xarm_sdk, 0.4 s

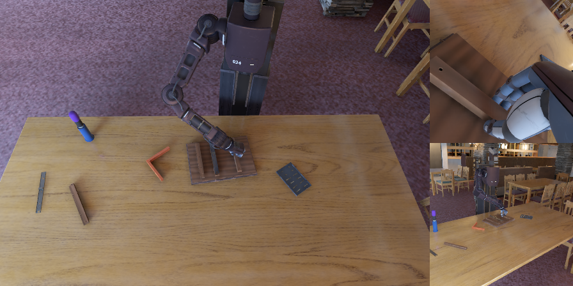R 362 36 36, 1 -1 -100, -35 94 -2, 17, tips 13 24 105, 20 53 105, 5 53 106, -8 35 51, -18 34 46. Base. Camera 1021 51 1180, -52 -10 -85, -21 98 2
arm.set_servo_cartesian([362.2, 35.8, 35.7, -179.0, 0.2, -159.8])
arm.set_gripper_position(176)
arm.move_thumb(12.6, 23.8, 104.9)
arm.move_index(19.6, 53.0, 105.4)
arm.move_middle(5.4, 53.2, 105.7)
arm.move_ring(-8.2, 34.7, 51.2)
arm.move_little(-18.1, 33.8, 46.1)
base.move(0.0, 0.0, 0.0)

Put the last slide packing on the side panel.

arm.set_servo_cartesian([362.4, 35.3, 35.4, -180.8, 0.1, -158.6])
arm.set_gripper_position(17)
arm.move_thumb(12.6, 30.7, 102.6)
arm.move_index(19.8, 50.3, 104.8)
arm.move_middle(5.5, 49.5, 104.5)
arm.move_ring(-8.3, 34.5, 51.5)
arm.move_little(-17.9, 33.8, 46.0)
base.move(0.0, -0.1, 0.0)
